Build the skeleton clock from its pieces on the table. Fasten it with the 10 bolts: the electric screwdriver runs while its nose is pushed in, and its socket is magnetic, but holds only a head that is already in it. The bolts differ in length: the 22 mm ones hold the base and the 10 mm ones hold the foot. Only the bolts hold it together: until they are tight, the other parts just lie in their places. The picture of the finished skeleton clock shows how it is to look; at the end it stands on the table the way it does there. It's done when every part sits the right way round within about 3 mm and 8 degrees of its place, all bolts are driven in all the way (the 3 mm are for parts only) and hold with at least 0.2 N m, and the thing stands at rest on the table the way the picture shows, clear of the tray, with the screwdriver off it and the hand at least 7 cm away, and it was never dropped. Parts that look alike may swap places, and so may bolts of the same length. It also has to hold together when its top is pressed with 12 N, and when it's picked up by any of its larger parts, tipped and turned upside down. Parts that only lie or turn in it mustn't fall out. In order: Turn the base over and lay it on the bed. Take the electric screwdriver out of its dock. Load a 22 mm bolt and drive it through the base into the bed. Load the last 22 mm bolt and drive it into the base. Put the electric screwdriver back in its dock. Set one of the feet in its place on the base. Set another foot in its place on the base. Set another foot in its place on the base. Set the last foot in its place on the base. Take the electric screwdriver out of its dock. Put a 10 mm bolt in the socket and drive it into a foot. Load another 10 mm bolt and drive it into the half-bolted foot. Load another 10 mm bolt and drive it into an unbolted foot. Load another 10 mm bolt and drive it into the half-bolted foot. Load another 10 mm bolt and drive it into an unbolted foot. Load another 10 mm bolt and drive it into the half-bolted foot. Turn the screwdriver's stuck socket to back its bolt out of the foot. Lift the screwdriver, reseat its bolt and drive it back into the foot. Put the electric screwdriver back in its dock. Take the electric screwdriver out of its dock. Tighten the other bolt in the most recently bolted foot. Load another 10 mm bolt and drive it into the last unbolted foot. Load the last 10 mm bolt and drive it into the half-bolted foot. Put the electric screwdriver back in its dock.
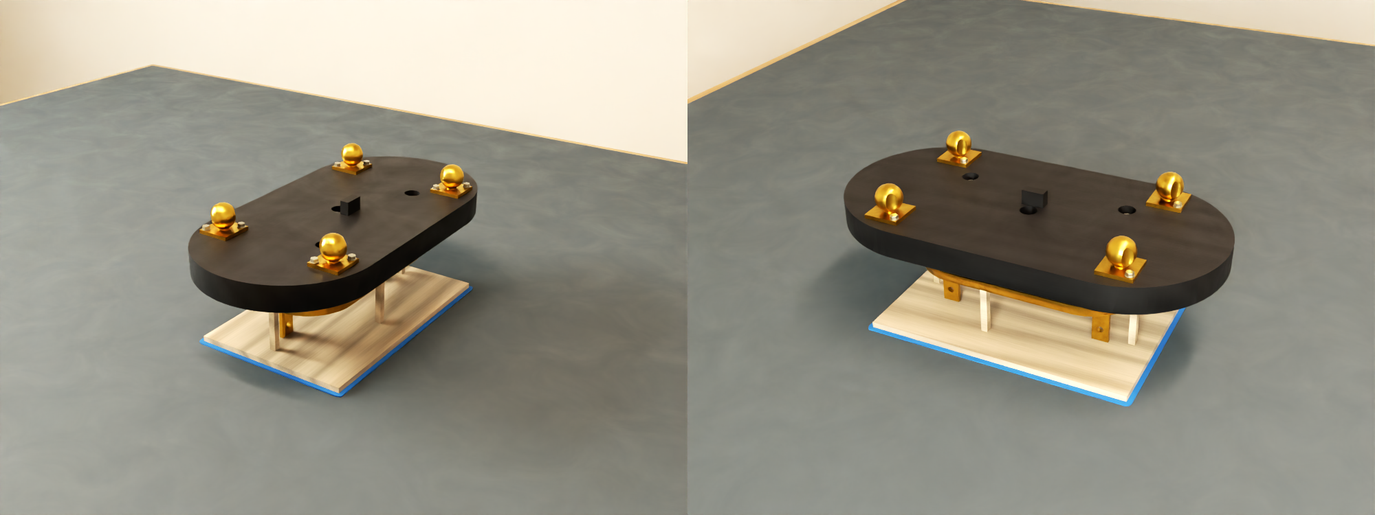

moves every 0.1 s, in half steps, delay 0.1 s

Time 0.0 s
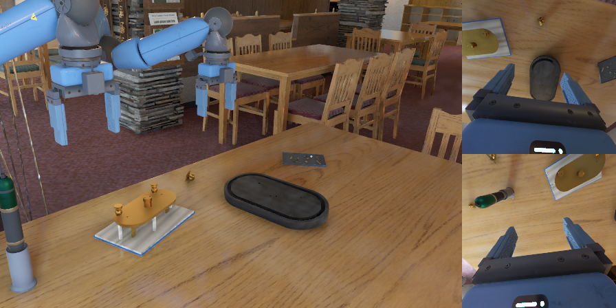C523 R437566436500600499571501571094e363531457 L494580529500600499571501571094e419545542

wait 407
B500501500
B499505498
B498509496
B497513495
B497517494
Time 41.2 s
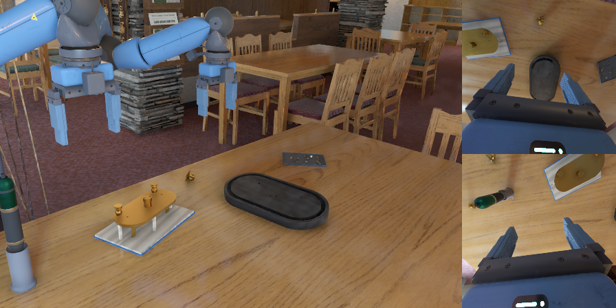C523 R437566436500600499571501570094e364531458 L495580529500600499571501570094e420545544

B496522493
B495526491
B495529489
L500500502 B494532488
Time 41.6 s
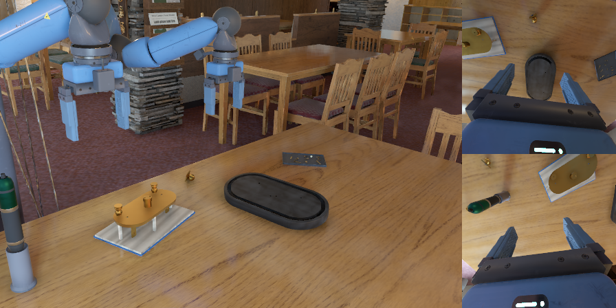C523 R441566442500600499573501569094e367531465 L500580533500600499573501569094e426545549

B494535488
B493539486
R500498502 B493542485
B492544484
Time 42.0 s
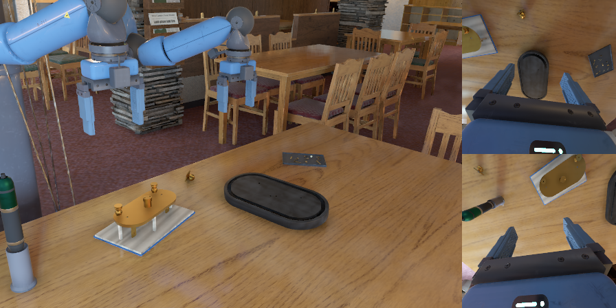C523 R446566450500600499575501566094e374530476 L510580539500600499575501566094e436545558

B492546483
B491548483
B491549482
B491551482
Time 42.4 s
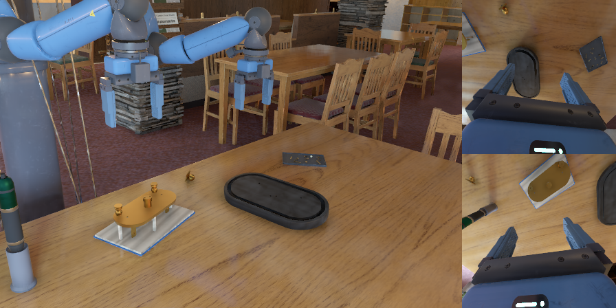C523 R454566462500600499579501562094e383531491 L522580547500600499579501562094e449545569

B491552481
B491552481
B491552481
B491552482
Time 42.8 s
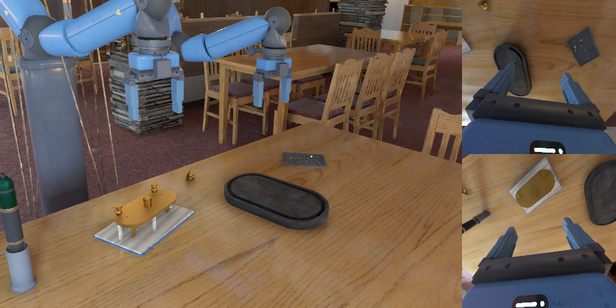C523 R464566473500600499582501557094e395531507 L536580554499600499582501557094e465545581

B491551482
B491550482
B491549482
B492548482
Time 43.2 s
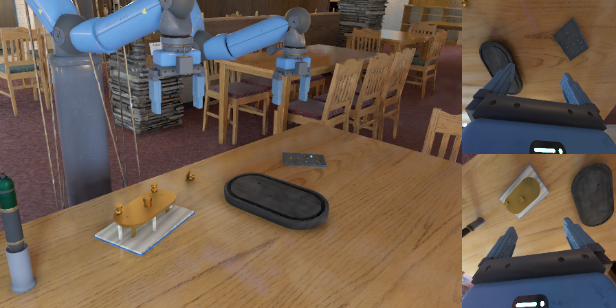C523 R474566484499600499585501553094e407531521 L551580561499600499585501553094e481545592

B492546483
B492543485
B492541486
B493538486
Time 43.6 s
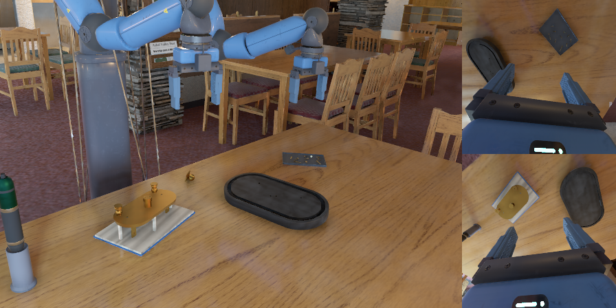C523 R484566494499600499588501548094e419531534 L565580567499600499588501548094e496545601

B494535487
B494532489
B495528490
B496524491
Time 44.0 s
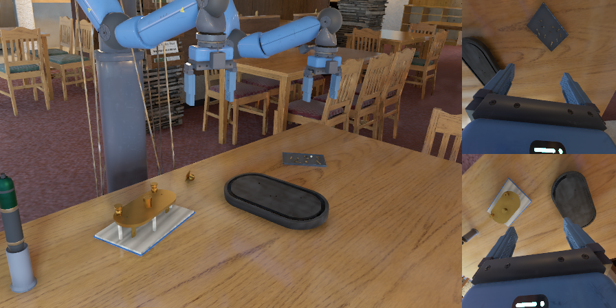C523 R492566501499600499589501545094e428531544 L576580571499600499589501545094e508545607

B496520492
B497517494
B498512496
B498508497
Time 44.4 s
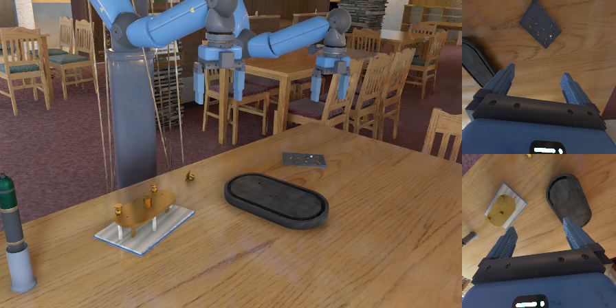C523 R497566505499600499591501542094e434531549 L582580572499600499591501542094e516545611

hold
hold
hold
hold
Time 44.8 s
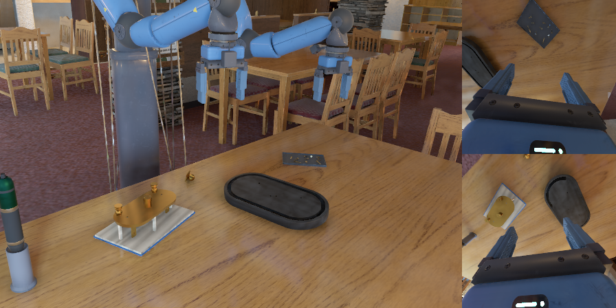C523 R498566506499600499591501542094e435531551 L583580573499600499591501542094e517545612

hold
hold
hold
hold
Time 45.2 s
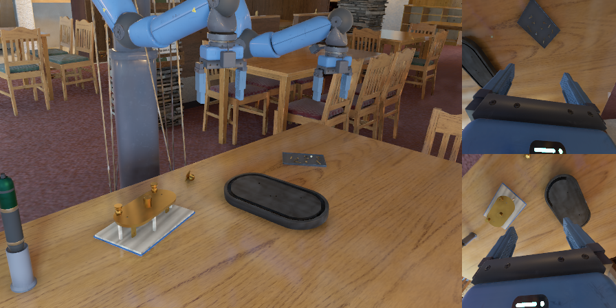C523 R497566505499600499591501542094e435531550 L583580573499600499591501542094e517545612

hold
hold
hold
R500500500 L500500500
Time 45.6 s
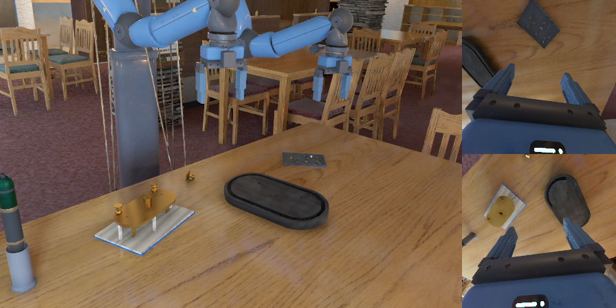C523 R497566505499600499591501542094e435531550 L583580573499600499591501542094e517545612

R500510500e500510500 L500510500e500510500
R500526500e500526500 L500526500e500526500
R500540500e500542500 L500540500e500542500
R500550500e500554500 L500550500e500554500
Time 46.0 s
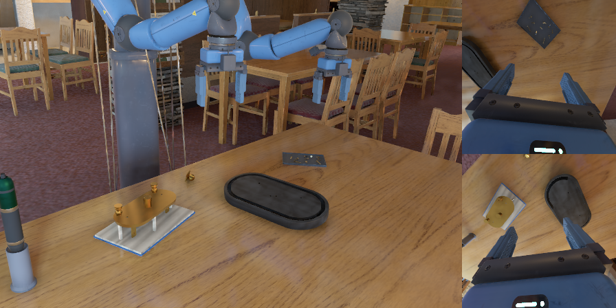C523 R497569505499600499591501542094e435533550 L583583573499600499591501542094e517548612

R500556500e500560500 L500556500e500560500
R500556500e502562500 L500554500e502562500
R500548502e504560497 L500548500e504562497
R498538502e504552497 L500538502e504554497
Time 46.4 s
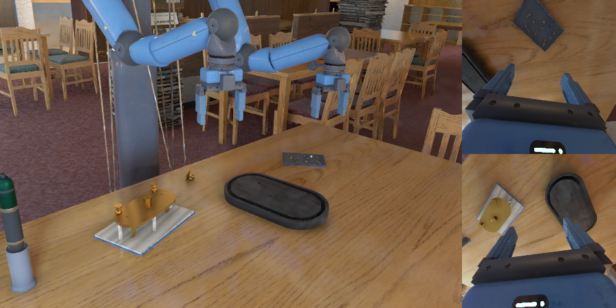C523 R497581505500600499591501542094e435544551 L583595573499600499591501542094e517558612

R500522500e504538497 L500522502e504540497
L500506500
hold
hold
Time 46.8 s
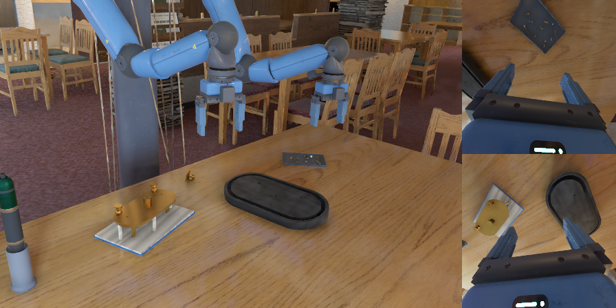C523 R497586505499600499591501542094e435551550 L583601573499600499591501542094e517566612

hold
hold
hold
hold
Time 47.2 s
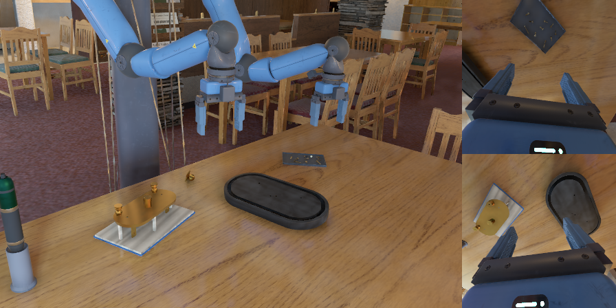C523 R497586505499600499591501542094e435551550 L583600573499600499591501542094e517565612

hold
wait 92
R498500500 L498500500500500500497
R491506497498506498500 L491502493495498505507
R483514495496512499500 L483506484489494510490
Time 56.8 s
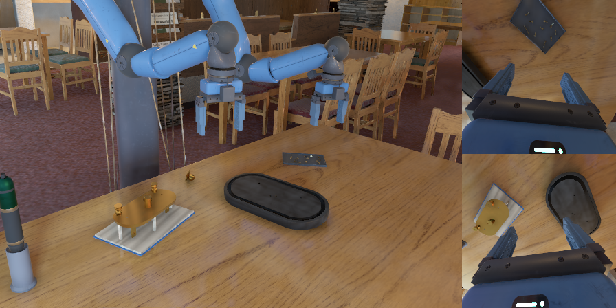C523 R497586505499600499591501542094e435551550 L583601573499600499591501542094e517565612

R474524488491522497500 L472512474480488517500
R465532481489530496500 L462514461473484524485
R449538482491538493500 L457514454468480529500
R436538481491546493500 L452514451466478531492
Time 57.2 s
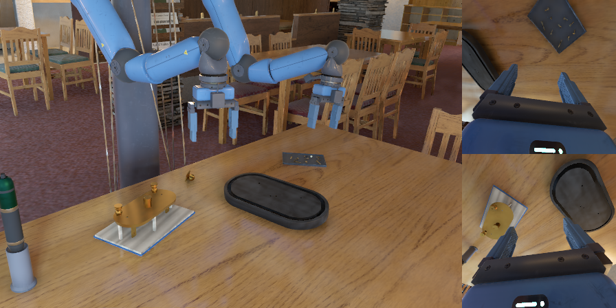C523 R492591503501600494596501527094e430556553 L577603567487598485586518548076e517566613

R426536477495552493500 L450512451464478532500
R421534472499554494500 L453512455463478534492
R421532472504552497500 L455512456463478534500
R423528473510548498500 L453512455462478532492
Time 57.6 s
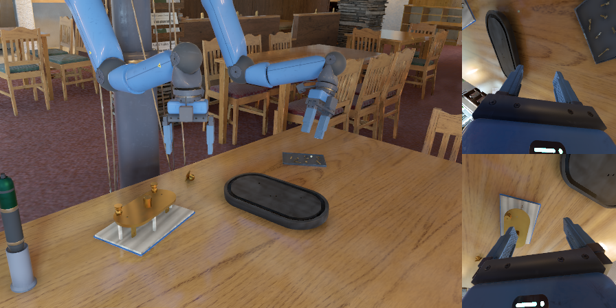C523 R476599497503599489599496489094e418563556 L567606556469585457569551552060e514568616

R434524476512542500500 L452510453462478532500
R448522476512534502500 L454510452463478534492
R462516479510524502500 L456510450463478534500
R476512486507514503500 L458510450462478532494
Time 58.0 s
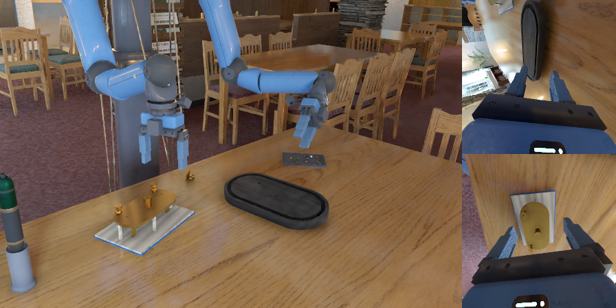C523 R462605492501600497591498458094e412565554 L557608546460560431544579543044e507570620

R487506494502508502500 L461508455466480529500
L464506465472482527500
R498500502500500500500 L474504474477486520500
L483504482484490513500
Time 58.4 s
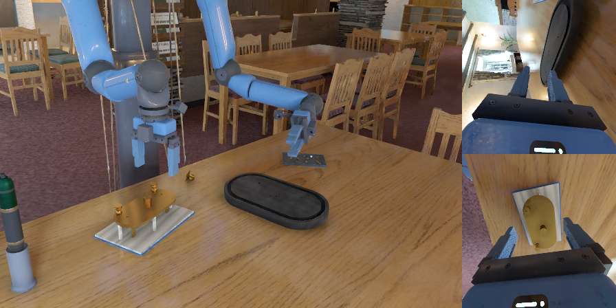C523 R458607490500600500587500451094e411564553 L549610536461532413519595526038e502572622

R500500500 L493502491491494507500
L497502496498498502503
hold
L500498500
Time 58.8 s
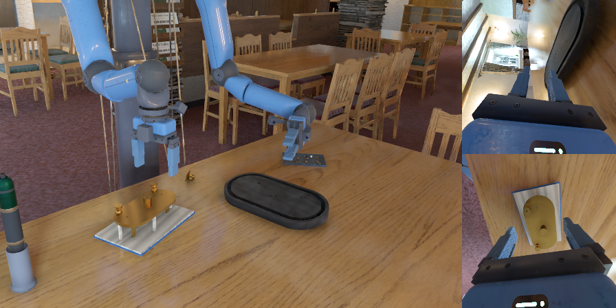C523 R458607490500600500587500451094e411564553 L546610534464522409511597520038e500572623

hold
L498500500500500500503
L498500500500500500495
hold
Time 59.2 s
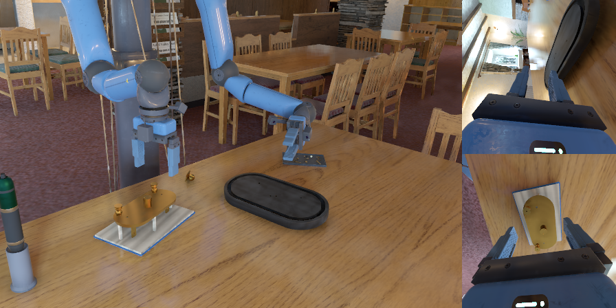C523 R458607490500600500587500451094e411564553 L546610534464523409512597520041e500572623

hold
hold
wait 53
L500512500
L498532498
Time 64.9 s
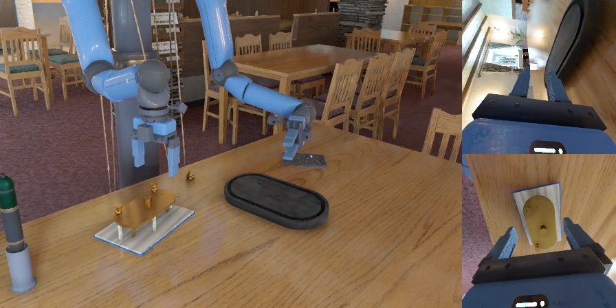C523 R458607490500600500587500451094e411564553 L546611534464523409512597520036e500572623

L495550495
L495558493
L495562491
L494560489
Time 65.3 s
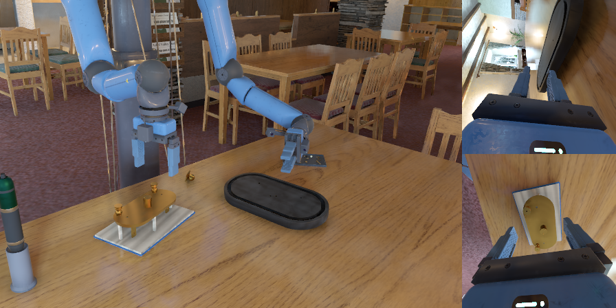C523 R458607490500600500587500451094e411564553 L545622532464522409512597520036e503571620

L492548487
L489530483
L491518479
L492508477
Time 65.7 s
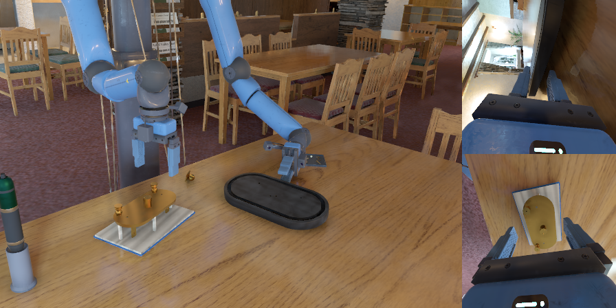C523 R458607490500600500587500451094e411564553 L544631529464523409512597520036e510569615

L492506477
L493504479
L493502481
L491502483
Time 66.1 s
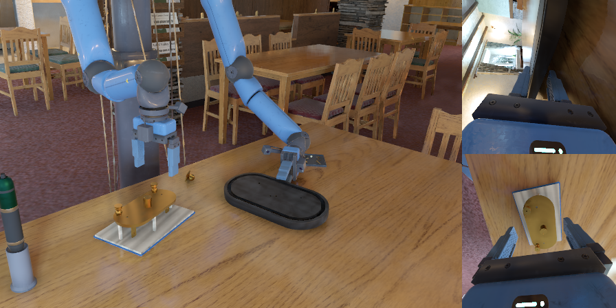C523 R458607490500600500587500451094e411564553 L542632524464523409512597520036e512567612

L494502489
hold
hold
L500498500500500500489
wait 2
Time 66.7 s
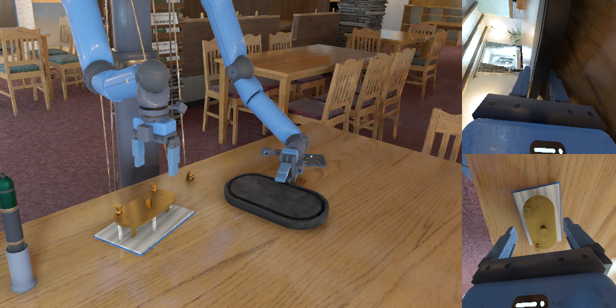C523 R458607490500600500587500451094e411564553 L541633522464523409512597520036e513567610

hold
hold
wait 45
L500500500500500500490
L500496500500500500490
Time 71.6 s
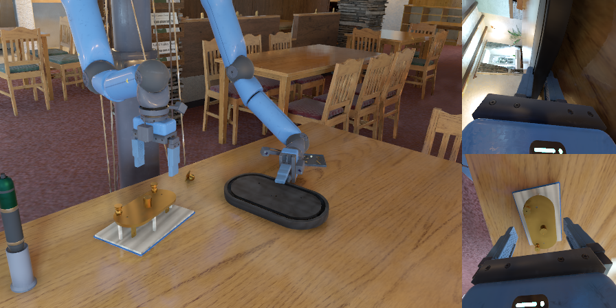C523 R458607490500600500587500451094e411564553 L541633522464523409512597520025e513567610

L500490498498500498475
L500486498497500496500
L500486498499500496500
L498490500
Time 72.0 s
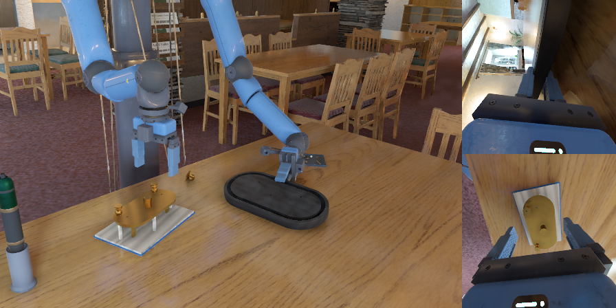C523 R458607490500600500587500451094e411564553 L541631521464522409513598518023e511568611

L500496500
hold
hold
hold
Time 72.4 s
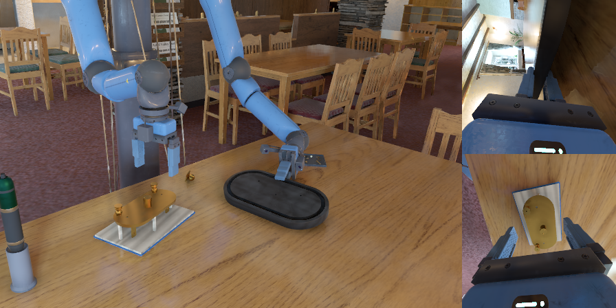C523 R458607490500600500587500451094e411564553 L541630521465522409514597518023e510568612

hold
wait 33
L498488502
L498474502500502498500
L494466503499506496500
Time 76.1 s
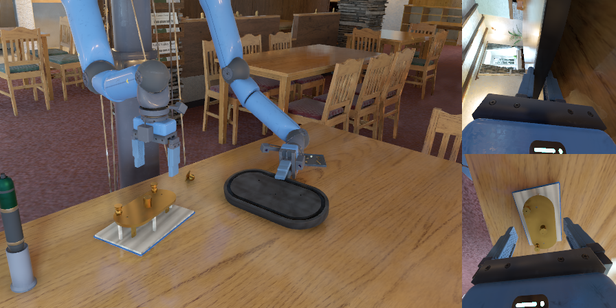C523 R458607490500600500587500451094e411564553 L541629521465524410514597520023e509569613

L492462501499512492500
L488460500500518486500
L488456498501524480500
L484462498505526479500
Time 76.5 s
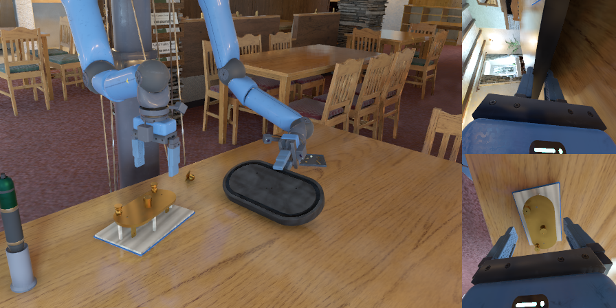C523 R458607490500600500587500451094e411564553 L539621521457529414526595520028e505570615

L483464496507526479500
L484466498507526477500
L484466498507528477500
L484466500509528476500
